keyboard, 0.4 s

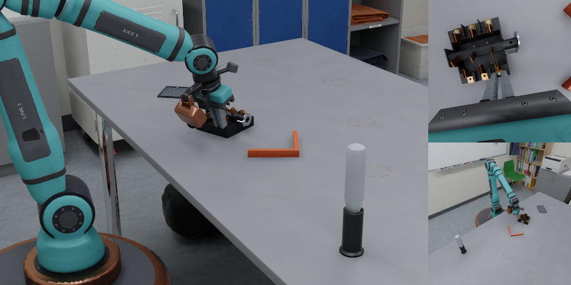R -8 721 1808, 21 94 26, 76 1 -65, 10. Base. Camera 764, -1 40 92, 100 3 0

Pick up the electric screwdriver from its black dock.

> a5 r8 s6
